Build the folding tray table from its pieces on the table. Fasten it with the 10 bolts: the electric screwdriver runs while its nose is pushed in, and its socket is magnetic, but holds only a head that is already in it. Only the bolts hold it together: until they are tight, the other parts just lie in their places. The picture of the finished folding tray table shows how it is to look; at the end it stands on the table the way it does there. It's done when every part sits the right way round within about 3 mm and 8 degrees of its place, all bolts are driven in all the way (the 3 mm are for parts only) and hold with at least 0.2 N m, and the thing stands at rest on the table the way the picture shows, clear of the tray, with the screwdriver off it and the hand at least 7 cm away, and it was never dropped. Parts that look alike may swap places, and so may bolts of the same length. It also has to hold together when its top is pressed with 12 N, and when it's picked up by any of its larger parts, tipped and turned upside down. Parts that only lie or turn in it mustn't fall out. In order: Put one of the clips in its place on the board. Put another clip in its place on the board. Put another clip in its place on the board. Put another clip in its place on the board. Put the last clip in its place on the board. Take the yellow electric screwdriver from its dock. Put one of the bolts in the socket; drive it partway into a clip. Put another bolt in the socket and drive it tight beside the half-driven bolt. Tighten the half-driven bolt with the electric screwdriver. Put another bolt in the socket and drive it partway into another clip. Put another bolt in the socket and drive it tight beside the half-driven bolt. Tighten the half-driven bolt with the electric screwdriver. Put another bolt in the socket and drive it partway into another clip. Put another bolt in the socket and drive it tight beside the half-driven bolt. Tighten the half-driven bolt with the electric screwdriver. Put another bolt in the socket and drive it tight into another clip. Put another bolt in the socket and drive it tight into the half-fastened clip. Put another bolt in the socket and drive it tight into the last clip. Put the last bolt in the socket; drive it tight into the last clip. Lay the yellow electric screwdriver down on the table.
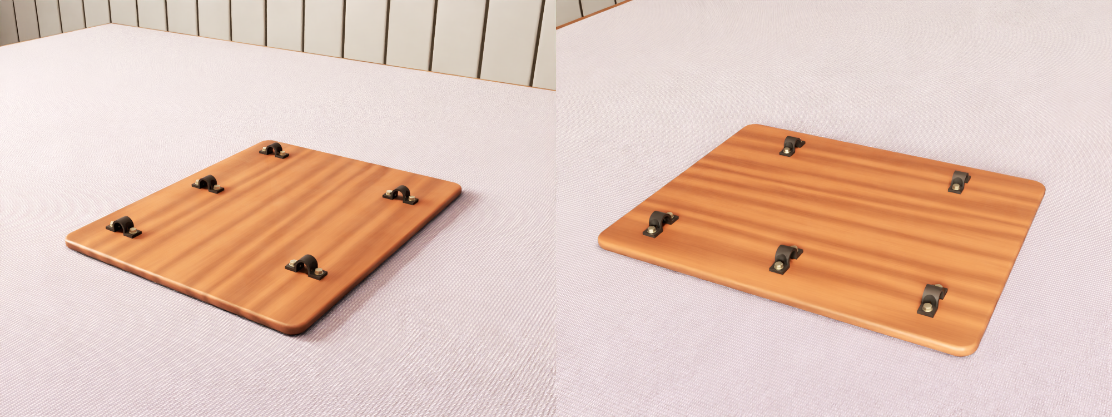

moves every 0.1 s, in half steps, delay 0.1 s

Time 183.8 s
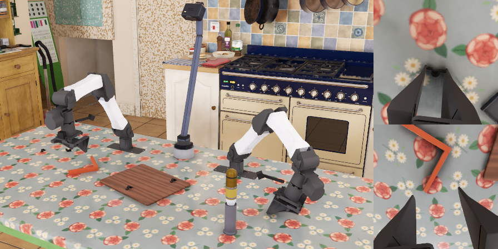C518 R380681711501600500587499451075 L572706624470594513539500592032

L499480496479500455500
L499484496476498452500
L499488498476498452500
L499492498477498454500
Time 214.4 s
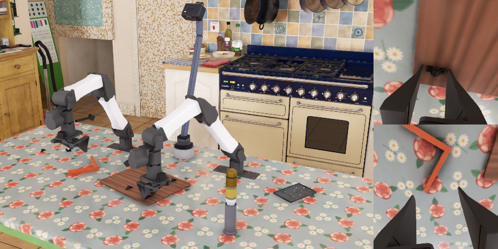C518 R380681711501600500587499451075 L458705650500600498569502573043

R480488519506498501497 L496444498
R464486538507496502500 L495426497
R446496557508496504496 L498416494495500504504
R435508569509496505500 L502416493495502507500
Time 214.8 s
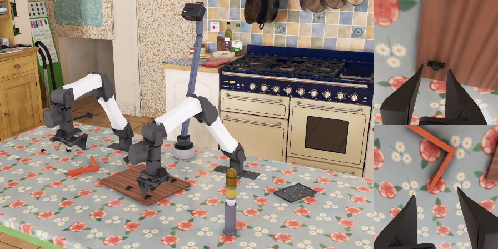C518 R376679715501600503588501452072 L458699650500600498569502573043

R432512582509494505495 L509430482493506514507
R435510582511494504500 L522454461489510522500
R439510586510494502496 L540474441481516531513
R446512589511494501500 L554490430475520536500
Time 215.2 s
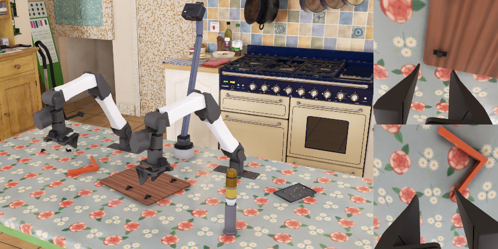C518 R364683729500599511589505455063 L459688646493600494571509570054

R454514592512492498496 L564496429468524537508
R458514594512492498500 L569496430461526535500
R465514599512494498496 L574494439456526531500
R472514604512494495500 L577490442452526527500
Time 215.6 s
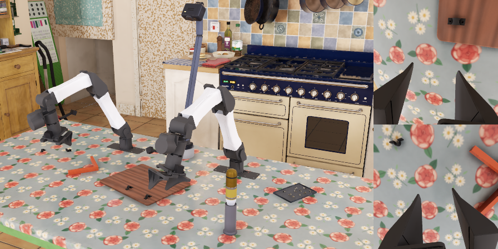C518 R354687746502598519591506460055 L471689631469593478575538555075

R480514602511494494496 L578486446450524521500
R485512601509494492500 L582486448445522515500
R490512591509494492497 L586484453442520509500
R495516579508494494500 L585482458443518503500
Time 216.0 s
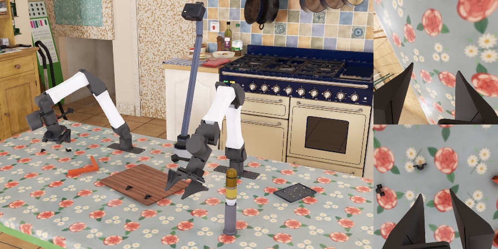C518 R350690766507596528593504464047 L487689620453576455575562526075

R499526558506496495500 L582478461443516500500
R501540536506498495500 L579478466442514496500
R500546518505498496500 L580476471438514491500
R502544509 L581472475437512487500
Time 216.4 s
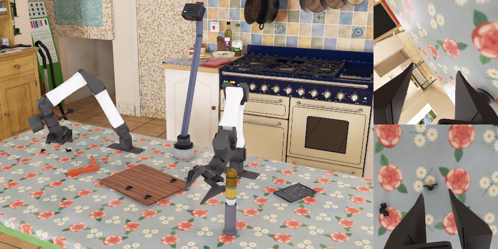C518 R350696778511594532594500467044 L503687612447556436576564494075

R504532507502500496500 L580470478439508483500
R504520507 L578470482442506480500
L577470486444504476500
L576466489444502473500
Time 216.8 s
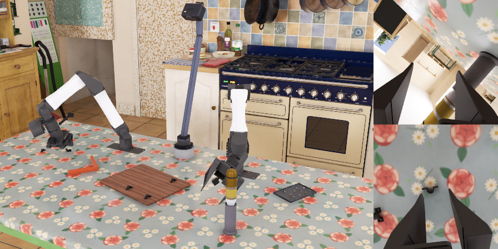C518 R350701778512594533594500467044 L521682606449531420583544464075

L573464494445502471500
L572462500446500469500
L562466506453498471500
L548470507462498476500
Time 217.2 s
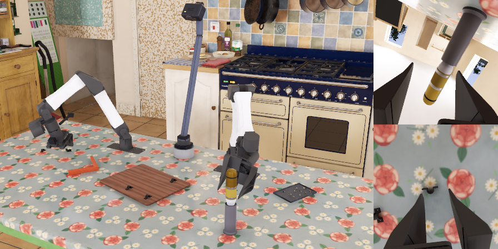C518 R350701778512594533594500467044 L534678605453514413588516455075

L529478507474500485500
hold
hold
hold
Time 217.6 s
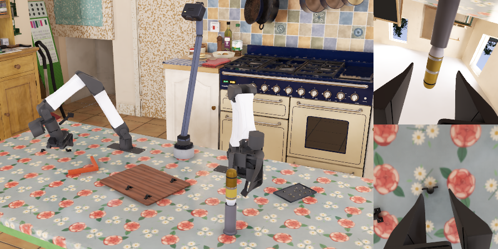C518 R350701778512594533594500467044 L540674605455504411589499455075

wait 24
R501510504502500499500
R497508505498502504500
R492506509495504509500
R490508510491506515500
R489512509490506516500
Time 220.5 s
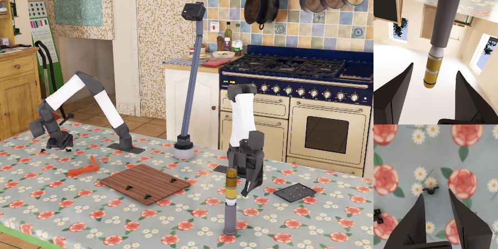C518 R349702779511594532594501466044 L540674605455504411589499455075

R494522505492504509500
R498534504497502503500
R503532503499502498500
R504528502
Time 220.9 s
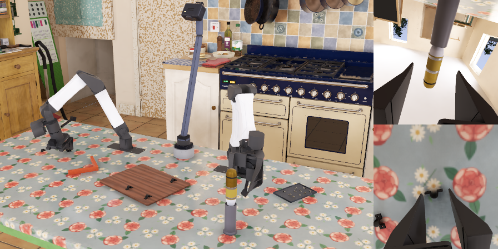C518 R348706780505596528593506463044 L540674605455504411589499455075

hold
hold
hold
hold
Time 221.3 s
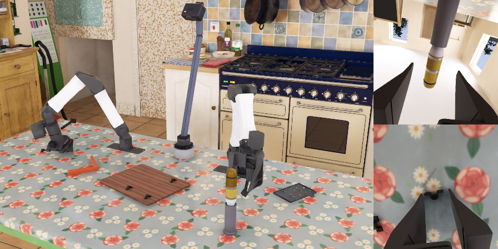C518 R348708780506596528593505463044 L540674605455504411589499455075

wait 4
R504514502500500497497
hold
R507514502499502496497
hold
R507514502499500496497
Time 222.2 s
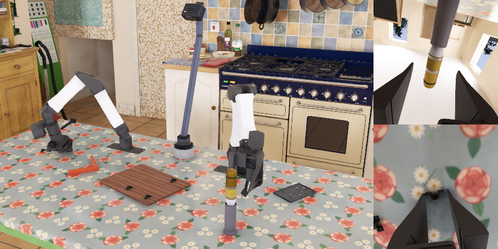C518 R348708780505596528593506463039 L540674605455504411589499455075

hold
R508514501499502496497
hold
R508514501499502496497
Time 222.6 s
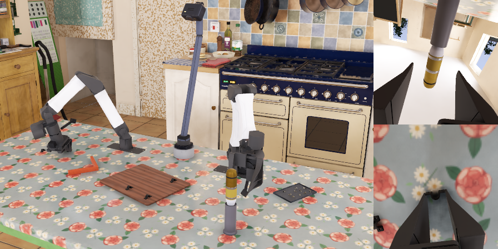C518 R348708780505596528593506463033 L541674605455504411589499455075

hold
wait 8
R506506501496500498500
R502496499491500502500
R500490500479500509500
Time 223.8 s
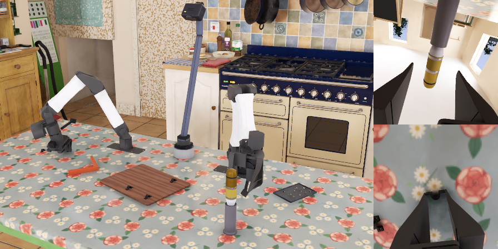C518 R348708780505596527593506463032 L541674605455504411589499455075

R498484501469498515500
R498482501458498519500
R496482501455496521500
R497486503455496521500
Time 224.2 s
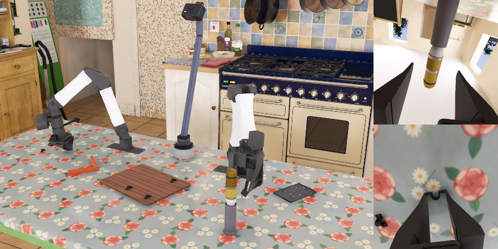C518 R347705781497600506593505463032 L541674605455504411589499455075

R495490504457496523500
R495492504457496523500
R497490505457496523500
R496492508458496522500
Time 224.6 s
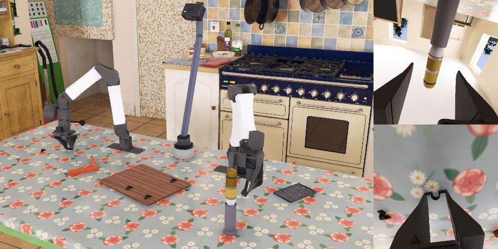C518 R347704782485596476593506463032 L541674605455504411589499455075

R498494510457496523500
R499500508457498520500
R501506504460498517500
R498508504467498514500
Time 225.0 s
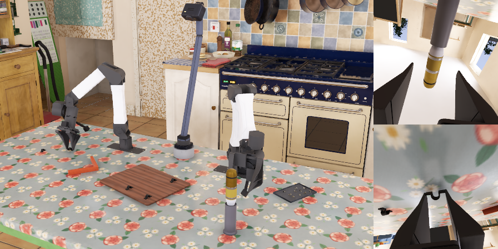C518 R348704783476583450593505464032 L541674605455504411589499455075

R497508503479500512500
R494510502488500507500
R498512501
R498512501
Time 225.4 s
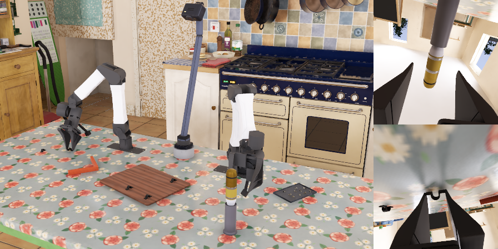C518 R348705784472574439593505464032 L541674605455504411589499455075

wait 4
R498512501500500500512
hold
hold
hold
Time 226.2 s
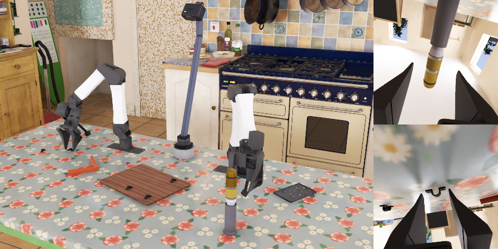C518 R348705784471574439593506464044 L541674605455504411589499455075

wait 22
R501500502500502500500
R500484503502504499503
R501472504504510492500
R502466506504520483496
R502472506507530474500
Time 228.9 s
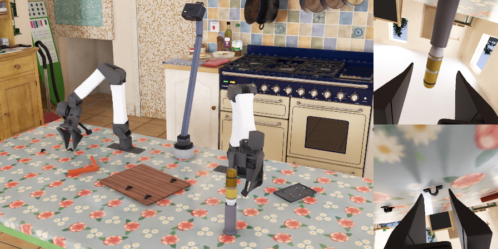C518 R349702784473577442590499457044 L541674605455504411589499455075

R507484502508536465494
R508490504509540461500
R509496505509544461500
R509498505511546463500
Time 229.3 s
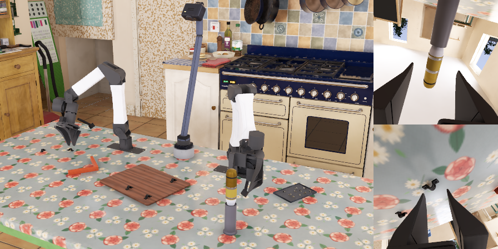C518 R350700785477585453573483434038 L541674605455504411589499455075

R510498502512548464495
R506496501513550469500
R503496500513550471500
R500496500514550473500
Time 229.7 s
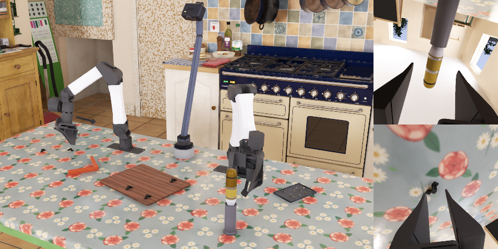C518 R351699785481592465546477414033 L541674605455504411589499455075

R497498497515552474495
R495498497516552479500
R492500496516552482500
R489500496516554484500
